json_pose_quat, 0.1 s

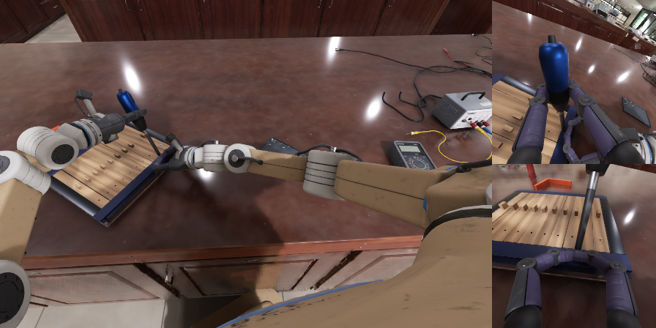R 621 -10 30, 72 56 -41, 61 -79 -1, 0, tips 0 -6 129, 0 4 129. L 666 -14 170, 62 -72 -32, -59 -70 40, 22, tips 0 -5 151, 0 -44 156. Base. Head -28 50. Camera 96 -36 543, 56 -30 -77, -47 -88 0
{"right": {"position": [0.621, -0.010, 0.030], "rotation": [0.179, -0.795, -0.270, -0.512], "gripper": 0.000, "thumb": [0.000, -0.006, 0.129], "index": [0.000, 0.004, 0.129]}, "left": {"position": [0.666, -0.014, 0.170], "rotation": [0.351, 0.795, -0.168, 0.464], "gripper": 0.022, "thumb": [0.000, -0.005, 0.151], "index": [0.000, -0.044, 0.156]}, "base": [0.000, 0.000, 0.000], "head": [-0.488, 0.874]}

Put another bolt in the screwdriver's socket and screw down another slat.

{"right": {"position": [0.622, -0.010, 0.031], "rotation": [0.179, -0.795, -0.271, -0.513], "thumb": [0.000, -0.004, 0.128], "index": [0.000, 0.001, 0.127]}, "left": {"position": [0.666, -0.013, 0.172], "rotation": [0.353, 0.796, -0.167, 0.462], "gripper": 0.008, "thumb": [0.006, -0.060, 0.102], "index": [-0.006, 0.027, 0.138]}}
